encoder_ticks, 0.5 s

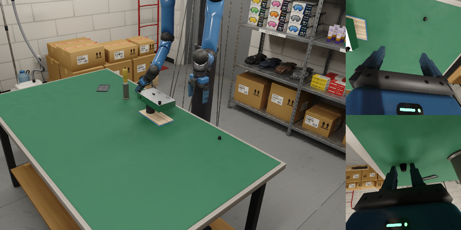R joints -31 -11 78 -36 -82 118, 320 -225 21, 14 -60 -79, 97 23 0, 36. L joints 34 15 99 0 -114 -34, 439 463 252, 0 0 -100, 0 100 0, 94. Torso joints 815. Base. Camera 1559 1483 965, -60 -64 -48, -75 67 3
1698,1919,2939,1634,1116,3387,36,2440,2222,3173,2048,749,1656,94,815,0,0,2048

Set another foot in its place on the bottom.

1698,1919,2937,1634,1116,3387,30,2440,2222,3173,2048,749,1656,94,815,0,0,2048
